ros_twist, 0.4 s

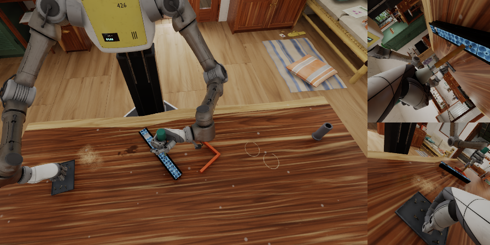R 606 -353 17, -1 -8 -100, -34 94 -7, 0, tips 19 45 123, 19 57 124, 7 47 72, -11 45 64. L 624 98 185, 69 -72 -4, 72 69 3, 0, tips 22 -63 116, 22 -40 74, 6 -39 73, -10 -35 68. Base. Camera 954 203 869, -56 4 -83, 11 99 -2

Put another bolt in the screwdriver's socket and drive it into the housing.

right_twist: {linear: {x: -0.033, y: 0.060, z: 0.017}, angular: {x: 0.15, y: -0.34, z: 0.02}}
right_gripper: {position: 0.000}
right_thumb: {thumb_x: 0.000, thumb_y: 0.000, thumb_z: 0.000}
right_index: {index_x: 0.000, index_y: 0.000, index_z: 0.000}
right_middle: {middle_x: 0.000, middle_y: 0.000, middle_z: 0.000}
right_ring: {ring_x: 0.000, ring_y: 0.000, ring_z: 0.000}
left_twist: {linear: {x: 0.000, y: 0.000, z: 0.000}, angular: {x: 0.00, y: 0.00, z: 0.00}}
left_gripper: {position: 0.000}
left_thumb: {thumb_x: 0.000, thumb_y: 0.000, thumb_z: 0.000}
left_index: {index_x: -0.002, index_y: -0.002, index_z: 0.000}
left_middle: {middle_x: 0.001, middle_y: 0.000, middle_z: 0.002}
left_ring: {ring_x: 0.000, ring_y: 0.000, ring_z: 0.000}
cmd_vel: {linear: {x: 0.000, y: 0.000}, angular: {z: 0.000}}
